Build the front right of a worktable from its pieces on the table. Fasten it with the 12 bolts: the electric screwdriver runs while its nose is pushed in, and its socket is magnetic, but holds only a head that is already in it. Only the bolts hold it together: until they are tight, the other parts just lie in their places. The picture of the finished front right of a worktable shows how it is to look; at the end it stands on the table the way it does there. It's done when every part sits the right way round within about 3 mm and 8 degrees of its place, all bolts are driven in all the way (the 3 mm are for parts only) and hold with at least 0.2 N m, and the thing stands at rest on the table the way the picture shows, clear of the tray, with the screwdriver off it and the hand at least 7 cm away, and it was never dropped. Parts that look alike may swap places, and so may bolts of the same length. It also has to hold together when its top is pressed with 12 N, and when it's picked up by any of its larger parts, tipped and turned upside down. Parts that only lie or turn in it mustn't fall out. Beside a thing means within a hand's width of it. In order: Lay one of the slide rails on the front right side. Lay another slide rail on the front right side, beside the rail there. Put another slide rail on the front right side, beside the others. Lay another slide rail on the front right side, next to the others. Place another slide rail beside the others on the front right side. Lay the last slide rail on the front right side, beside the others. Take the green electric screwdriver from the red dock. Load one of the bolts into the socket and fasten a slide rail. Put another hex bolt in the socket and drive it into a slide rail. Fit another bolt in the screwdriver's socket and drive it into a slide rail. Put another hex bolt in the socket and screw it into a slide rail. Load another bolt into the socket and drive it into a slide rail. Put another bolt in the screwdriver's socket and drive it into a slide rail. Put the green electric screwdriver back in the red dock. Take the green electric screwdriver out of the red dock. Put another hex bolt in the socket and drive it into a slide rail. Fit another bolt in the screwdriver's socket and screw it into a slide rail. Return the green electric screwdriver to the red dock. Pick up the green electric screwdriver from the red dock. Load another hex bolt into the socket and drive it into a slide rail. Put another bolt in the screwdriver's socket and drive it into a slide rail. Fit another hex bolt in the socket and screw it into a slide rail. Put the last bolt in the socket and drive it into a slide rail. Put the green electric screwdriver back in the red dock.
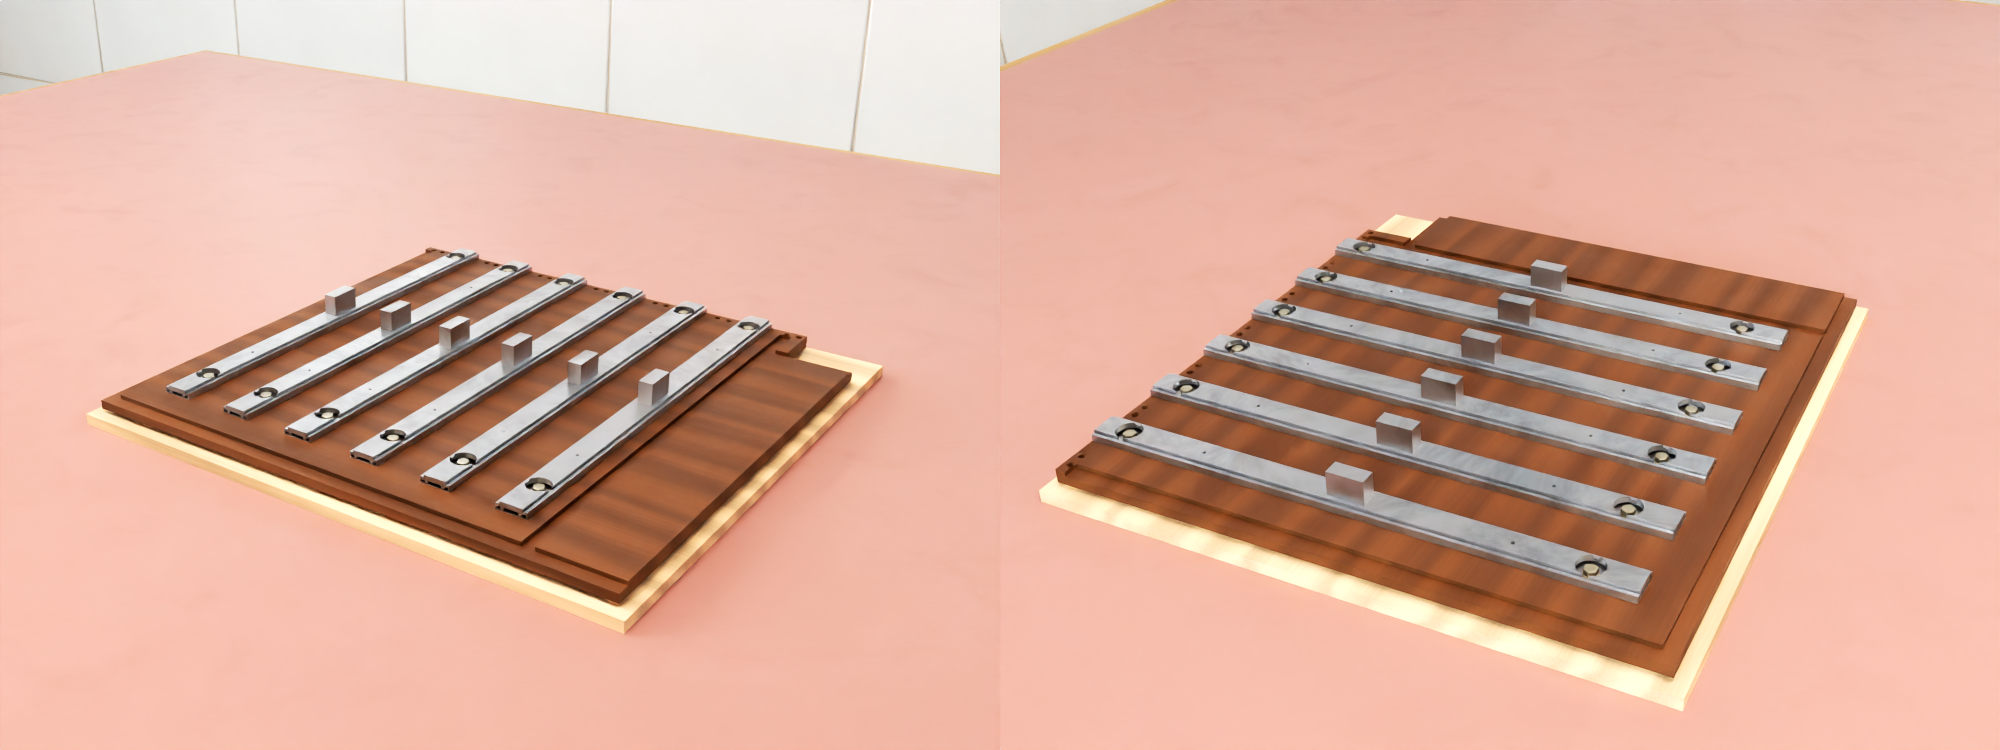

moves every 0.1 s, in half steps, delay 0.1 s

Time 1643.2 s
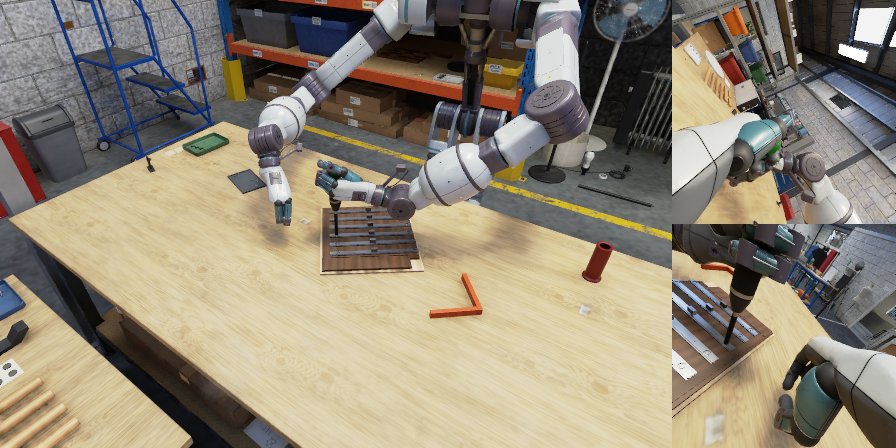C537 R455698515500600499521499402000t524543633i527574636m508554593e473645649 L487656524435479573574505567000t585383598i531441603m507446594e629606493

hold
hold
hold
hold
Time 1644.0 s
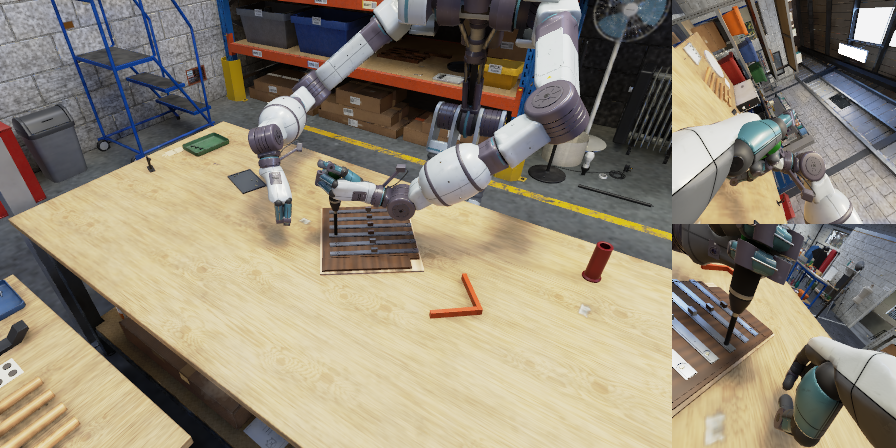C537 R455698515500600499521499402000t524543633i527574636m508554593e473645649 L487657524435479573574505567000t585383598i531441603m507446594e629606493

L500506498
L500502498
L502500498e498498498
L503498495
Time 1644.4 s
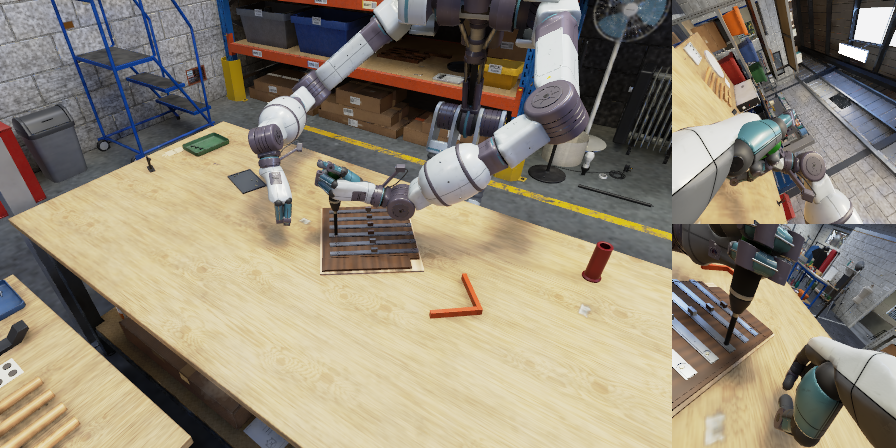C537 R455698515500600499521499402000t524543633i527574636m508554593e473645649 L487657524435479573574505567000t585383598i531441603m507446594e629606493

L503498495
L501498496
hold
hold
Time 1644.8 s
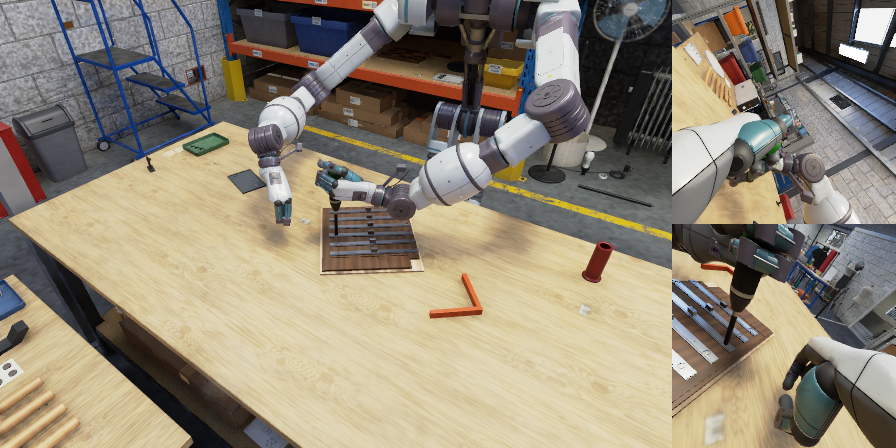C537 R455698515500600499521499402000t524543633i527574636m508554593e473645649 L487656523435478573574505567000t585383598i531441603m507446594e629605492

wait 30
L502504498
L502508500
L500508500
hold
hold
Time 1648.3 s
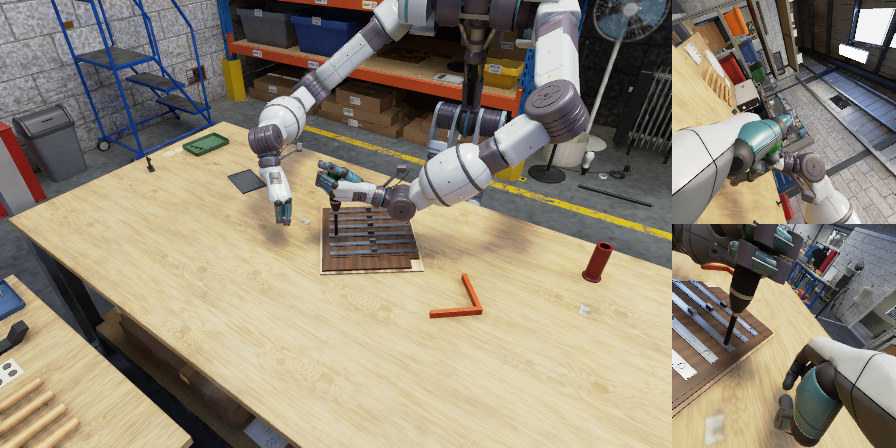C537 R455698515500600499521499402000t524543633i527574636m508554593e473645649 L487657523435478573574505567000t585383598i531441603m507446594e629606493

hold
L502506498
hold
hold
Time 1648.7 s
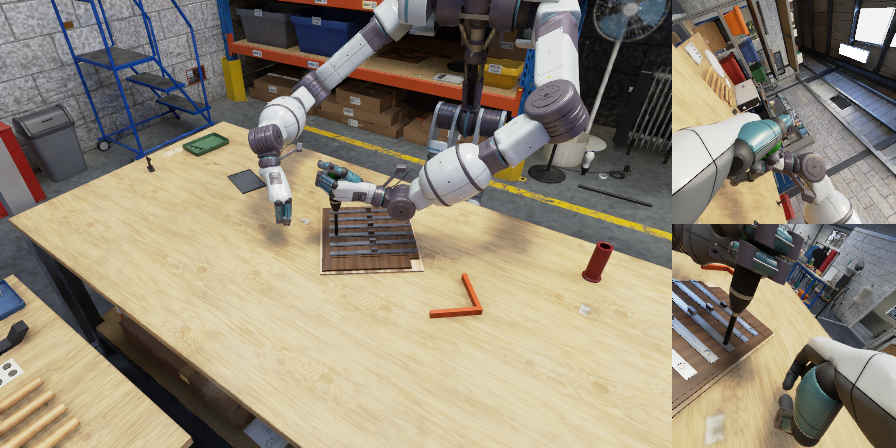C537 R455698515500600499521499402000t524543633i527574636m508554593e473645649 L487657523435478573574505567000t585383598i531441603m507446594e629606493

L498504498
hold
hold
hold
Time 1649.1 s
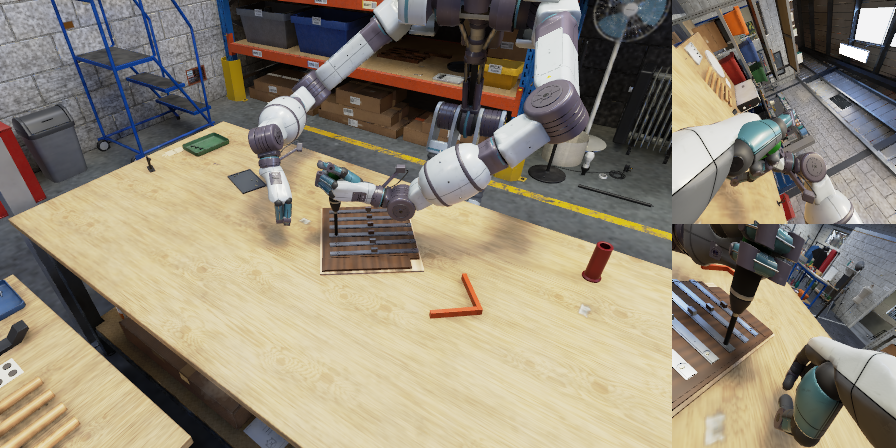C537 R455698515500600499521499402000t524543633i527574636m508554593e473645649 L487657523435479573574505567000t585383598i531441603m507446594e629606493

L502502498
L503500497
L503498497
L501498496
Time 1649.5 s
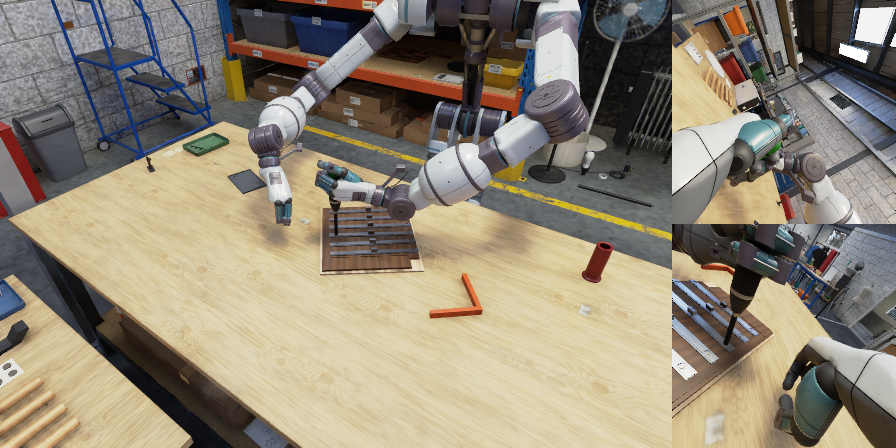C537 R455698515500600499521499402000t524543633i527574636m508554593e473645649 L487657523435479573574505567000t585383598i531441603m507446594e629606492

hold
hold
L502502500
hold
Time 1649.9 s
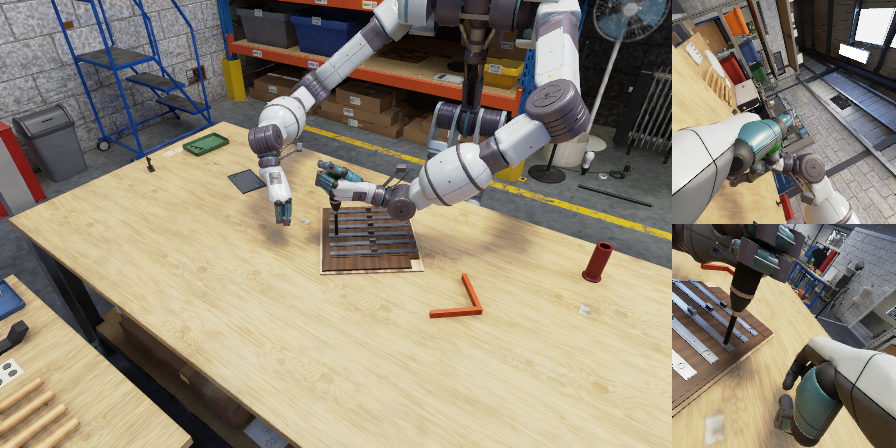C537 R455698515500600499521499402000t524543633i527574636m508554593e473645649 L487656523435478573574504567000t585383598i531441603m507446594e629605492

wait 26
L498502500
L498504500
L498506500
L500506498
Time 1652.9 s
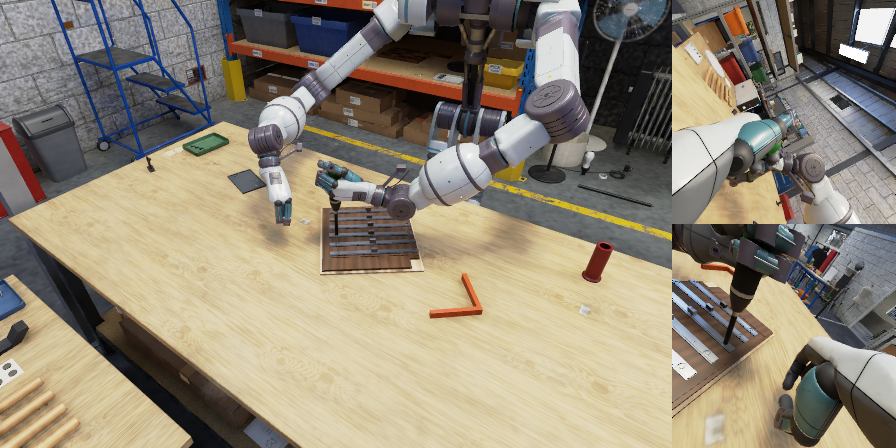C537 R455698515500600499521499402000t524543633i527574636m508554593e473645649 L487656523435478573574505567000t585383598i531441603m507446594e629606492

hold
hold
L500506500
hold
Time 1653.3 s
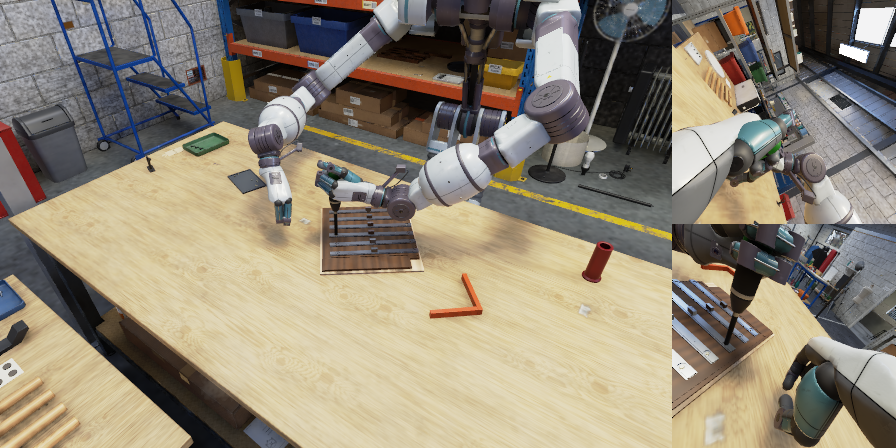C537 R455698515500600499521499402000t524543633i527574636m508554593e473645649 L487657523435478573574505567000t585383598i531441603m507446594e629606493

hold
L502504498
hold
L502504500
